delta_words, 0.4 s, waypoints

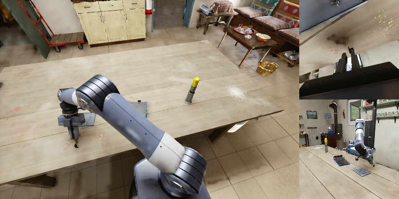R -394 641 259, 1 79 -62, 100 -1 1, 13. Base. Camera 689, 0 78 62, 100 0 0

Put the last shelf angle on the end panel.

R down 31 near 24 tipaway 0 B500500500
